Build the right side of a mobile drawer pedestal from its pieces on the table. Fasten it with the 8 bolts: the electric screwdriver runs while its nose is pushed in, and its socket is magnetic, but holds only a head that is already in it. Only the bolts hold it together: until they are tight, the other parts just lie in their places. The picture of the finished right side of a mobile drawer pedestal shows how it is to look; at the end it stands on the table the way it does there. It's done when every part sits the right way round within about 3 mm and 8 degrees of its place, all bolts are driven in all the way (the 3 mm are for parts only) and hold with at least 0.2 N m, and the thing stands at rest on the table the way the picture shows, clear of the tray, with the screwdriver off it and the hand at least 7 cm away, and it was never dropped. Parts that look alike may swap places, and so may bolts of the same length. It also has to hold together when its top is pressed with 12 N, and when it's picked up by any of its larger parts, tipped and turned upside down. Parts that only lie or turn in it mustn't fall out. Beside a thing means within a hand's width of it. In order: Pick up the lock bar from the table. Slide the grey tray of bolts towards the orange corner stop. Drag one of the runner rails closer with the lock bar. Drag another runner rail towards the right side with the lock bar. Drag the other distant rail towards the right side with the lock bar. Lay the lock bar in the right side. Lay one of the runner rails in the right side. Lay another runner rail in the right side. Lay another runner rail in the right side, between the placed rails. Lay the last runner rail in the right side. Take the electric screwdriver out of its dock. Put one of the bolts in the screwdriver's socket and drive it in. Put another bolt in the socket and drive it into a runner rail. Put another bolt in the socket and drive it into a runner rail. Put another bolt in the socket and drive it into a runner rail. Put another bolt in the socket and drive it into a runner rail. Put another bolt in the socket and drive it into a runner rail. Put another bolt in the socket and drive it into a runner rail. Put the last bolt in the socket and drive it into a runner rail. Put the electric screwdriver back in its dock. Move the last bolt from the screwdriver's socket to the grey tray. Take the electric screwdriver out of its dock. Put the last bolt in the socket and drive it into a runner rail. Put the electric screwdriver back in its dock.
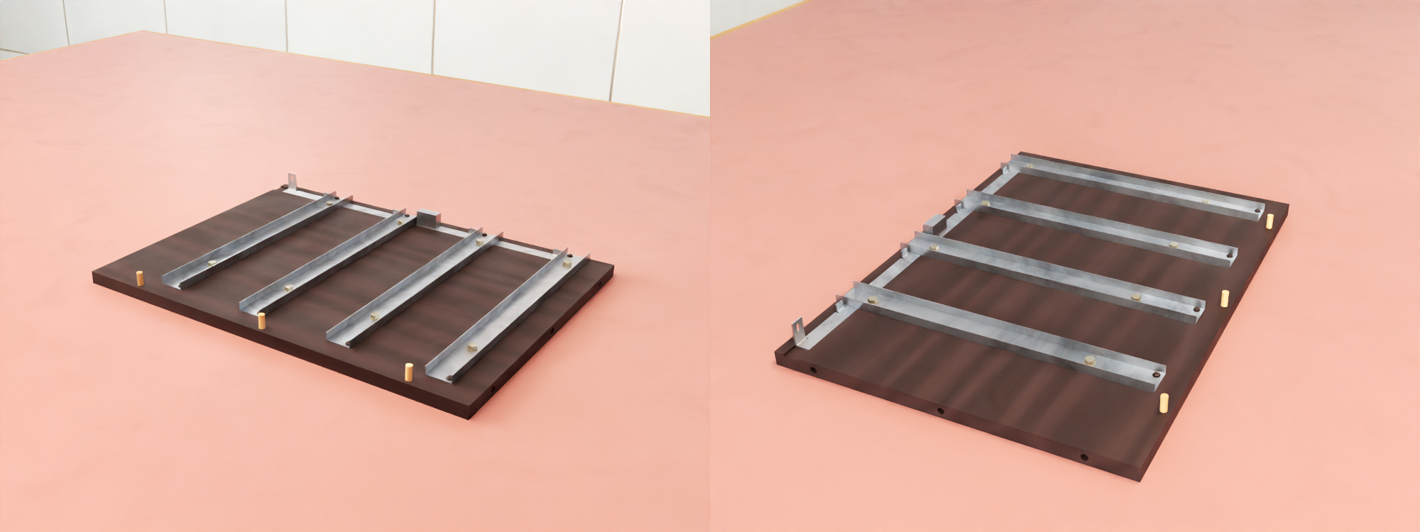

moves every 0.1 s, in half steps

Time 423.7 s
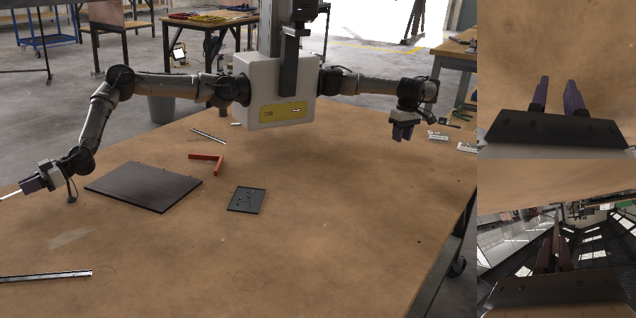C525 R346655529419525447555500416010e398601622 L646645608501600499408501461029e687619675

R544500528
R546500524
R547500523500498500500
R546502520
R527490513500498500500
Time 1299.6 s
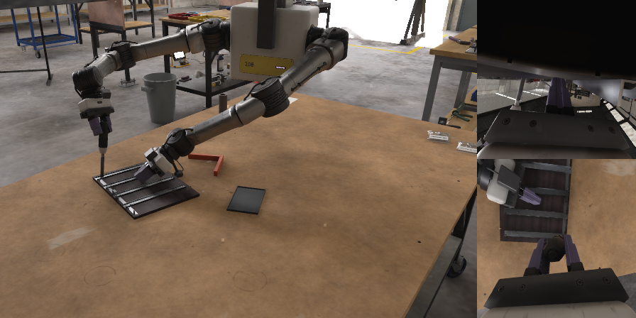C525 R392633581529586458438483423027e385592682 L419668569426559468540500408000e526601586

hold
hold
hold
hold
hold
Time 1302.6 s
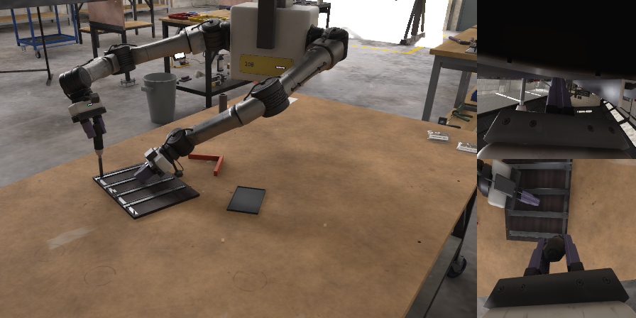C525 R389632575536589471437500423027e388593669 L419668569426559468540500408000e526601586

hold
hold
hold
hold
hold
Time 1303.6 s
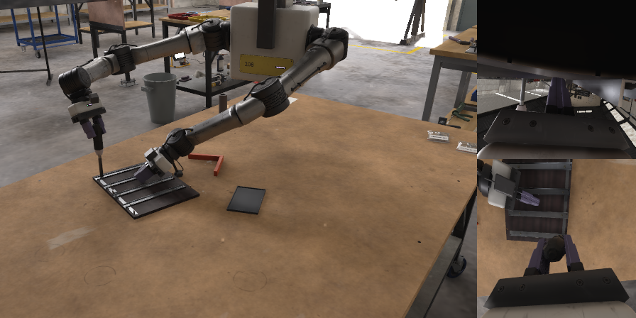C525 R389632575536589471437500423027e388593669 L419668569426559468540500408000e526601586

R505512503
hold
hold
hold
hold
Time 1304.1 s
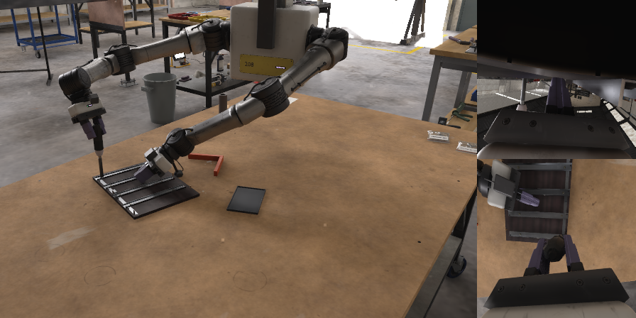C525 R389633574536588470437500423027e388593669 L419668569426559468540500408000e526601586

hold
R505510504
hold
hold
hold
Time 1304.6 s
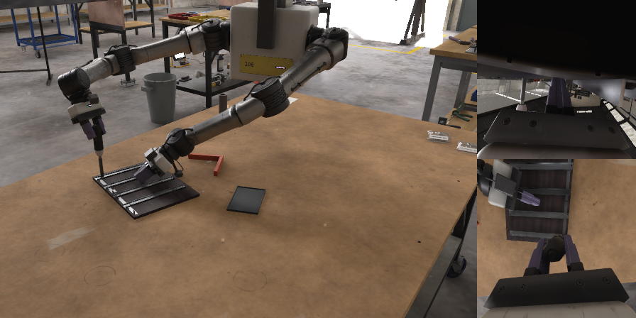C525 R389633575537588471438501422027e388593669 L419668569426559468540500408000e526601586

R504508502498502504500
hold
hold
R503510504
hold
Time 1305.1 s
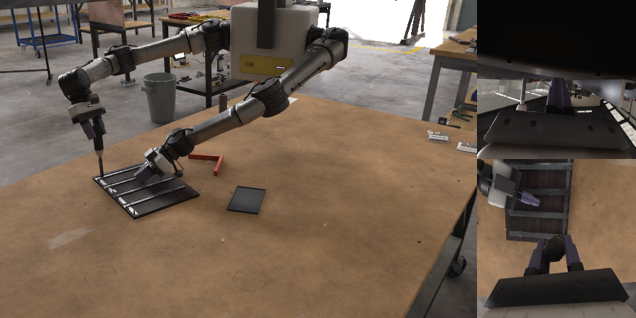C525 R389633575537588471438500422027e388593669 L419668569426559468540500408000e526601586

hold
hold
hold
R504510502
R504512502
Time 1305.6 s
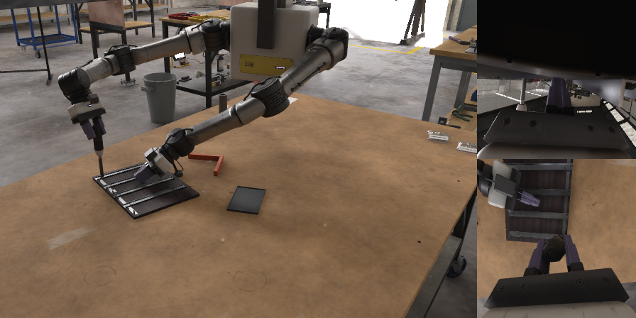C525 R389633575537588470437501422027e388593669 L419668569426559468540500408000e526601586

hold
hold
hold
hold
hold
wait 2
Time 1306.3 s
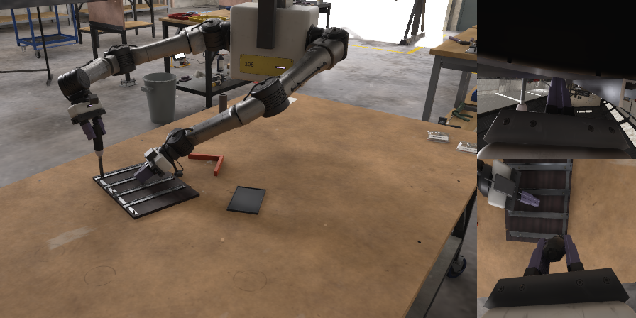C525 R389633575537588471437501422027e388593669 L419668569426559468540500408000e526601586

hold
hold
hold
hold
hold
hold
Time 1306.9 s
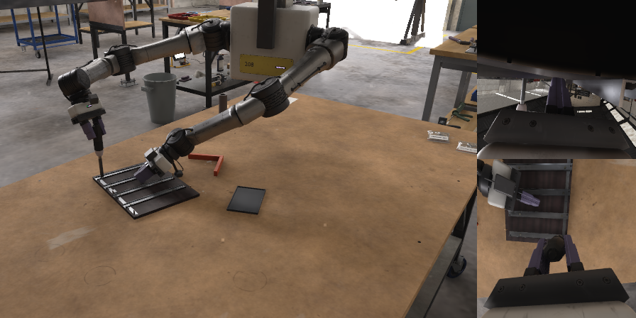C525 R389633575537588470437501422027e388593669 L419668569426559468540500408000e526601586

hold
hold
hold
hold
hold
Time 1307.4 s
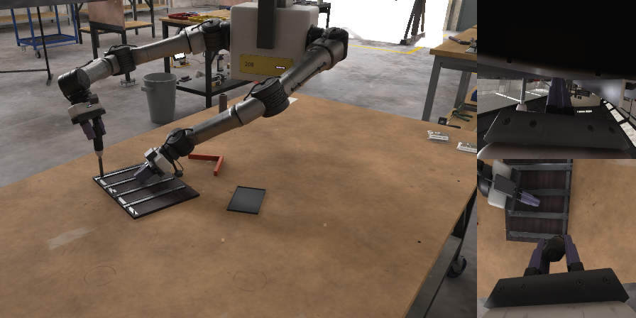C525 R389633575537588470437501422027e388593669 L419668569426559468540500408000e526601586

hold
hold
hold
hold
hold
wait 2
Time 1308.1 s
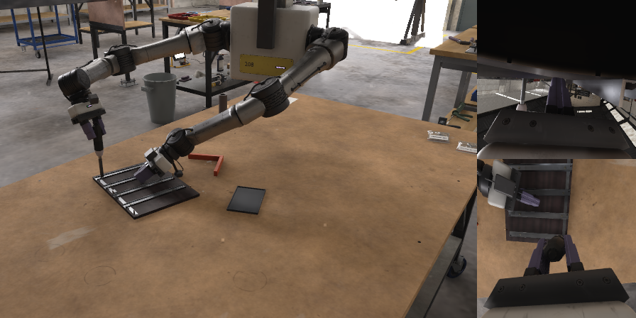C525 R389633575537588470437501422027e388593669 L419668569426559468540500408000e526601586

hold
hold
hold
hold
hold
hold
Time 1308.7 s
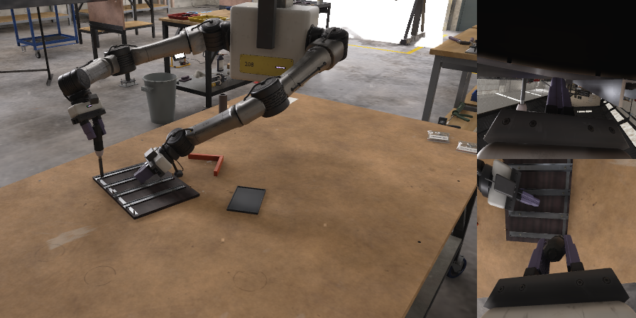C525 R389633575537588470437501422027e388593669 L419668569426559468540500408000e526601586

hold
hold
hold
hold
hold
